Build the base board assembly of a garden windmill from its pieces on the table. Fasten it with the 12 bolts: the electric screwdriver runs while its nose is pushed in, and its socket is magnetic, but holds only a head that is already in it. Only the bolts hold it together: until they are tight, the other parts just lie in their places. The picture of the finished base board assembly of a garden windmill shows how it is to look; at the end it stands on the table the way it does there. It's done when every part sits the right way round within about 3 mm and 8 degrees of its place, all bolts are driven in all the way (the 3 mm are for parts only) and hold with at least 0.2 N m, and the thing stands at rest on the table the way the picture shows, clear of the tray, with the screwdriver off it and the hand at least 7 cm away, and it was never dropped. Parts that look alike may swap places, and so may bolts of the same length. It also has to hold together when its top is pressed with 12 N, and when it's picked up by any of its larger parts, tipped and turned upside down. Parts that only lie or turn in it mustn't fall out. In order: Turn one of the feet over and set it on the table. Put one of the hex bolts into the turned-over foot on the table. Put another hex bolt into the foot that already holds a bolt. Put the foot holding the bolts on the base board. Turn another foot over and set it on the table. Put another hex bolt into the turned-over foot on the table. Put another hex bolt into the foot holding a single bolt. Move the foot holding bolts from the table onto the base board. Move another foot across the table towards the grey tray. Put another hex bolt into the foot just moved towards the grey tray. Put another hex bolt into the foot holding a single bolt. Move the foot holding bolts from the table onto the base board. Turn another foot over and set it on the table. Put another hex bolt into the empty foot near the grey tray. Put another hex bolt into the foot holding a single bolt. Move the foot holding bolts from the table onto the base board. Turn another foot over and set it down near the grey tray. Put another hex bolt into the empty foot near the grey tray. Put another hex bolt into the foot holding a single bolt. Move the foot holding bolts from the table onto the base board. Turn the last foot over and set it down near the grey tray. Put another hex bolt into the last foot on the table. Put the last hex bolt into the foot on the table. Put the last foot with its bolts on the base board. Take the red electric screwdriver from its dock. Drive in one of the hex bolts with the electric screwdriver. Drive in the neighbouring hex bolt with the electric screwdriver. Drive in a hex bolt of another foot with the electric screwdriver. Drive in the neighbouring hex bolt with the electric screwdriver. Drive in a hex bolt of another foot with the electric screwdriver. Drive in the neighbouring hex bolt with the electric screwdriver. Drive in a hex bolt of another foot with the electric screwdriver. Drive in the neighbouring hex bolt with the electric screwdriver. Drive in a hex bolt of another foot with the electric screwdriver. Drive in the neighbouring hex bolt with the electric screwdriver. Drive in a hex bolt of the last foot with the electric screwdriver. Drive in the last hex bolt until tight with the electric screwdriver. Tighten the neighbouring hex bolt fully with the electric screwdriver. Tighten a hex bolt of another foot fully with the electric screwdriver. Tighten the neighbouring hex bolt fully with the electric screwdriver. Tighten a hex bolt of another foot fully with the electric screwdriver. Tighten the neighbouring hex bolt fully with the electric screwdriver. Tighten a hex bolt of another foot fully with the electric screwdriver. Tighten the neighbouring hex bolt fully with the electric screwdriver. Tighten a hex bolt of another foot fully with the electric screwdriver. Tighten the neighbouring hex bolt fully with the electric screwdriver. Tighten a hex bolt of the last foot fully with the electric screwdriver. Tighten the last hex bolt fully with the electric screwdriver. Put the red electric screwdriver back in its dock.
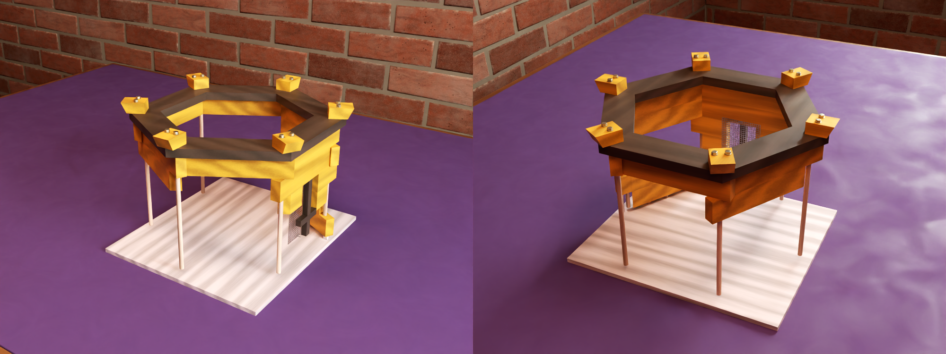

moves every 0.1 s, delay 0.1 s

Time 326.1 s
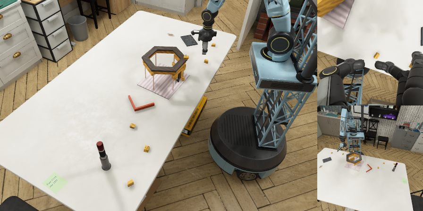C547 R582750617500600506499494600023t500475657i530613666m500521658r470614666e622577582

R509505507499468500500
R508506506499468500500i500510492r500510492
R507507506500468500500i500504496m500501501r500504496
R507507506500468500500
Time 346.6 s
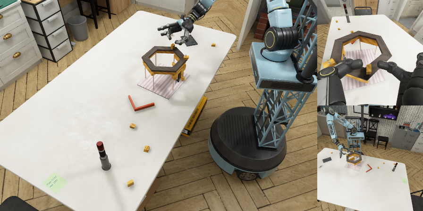C547 R524722603436554445434498575036t500469658i530624657m500529660r470625657e650604644

R499490498514507485500e486456441
R499490498513509485500e485460439
R499492498511510486500
R499493498510510488500e484472443
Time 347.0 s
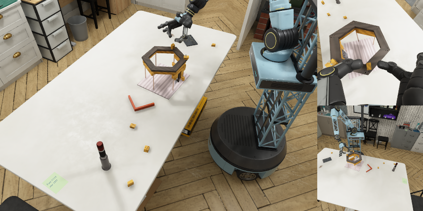C547 R524718603445575463442498581036t500469658i530624657m500529660r470625657e644587621

R500493498509509489500e487479451
R501494499507509490500
R500495499506509490500e488488462
R499496498506509490500
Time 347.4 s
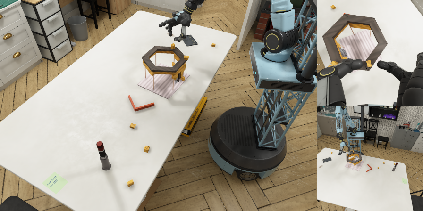C547 R524716603453586479453497588036t500469658i530624657m500529660r470625657e639577601

R500497500505509490500e489493471
R500496499505509490500e490495476
R500496500505510490500
R500496500505511489500e489498481
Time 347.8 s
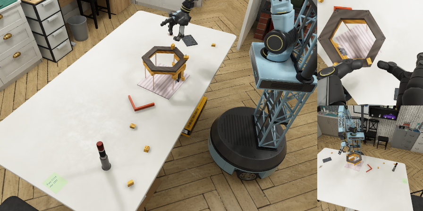C547 R524714603464593490465496594036t500469658i530624657m500529660r470625657e634574590

R500497500504513488500
R500499503504515487500
R500503502503517486500
R499507500503520485500
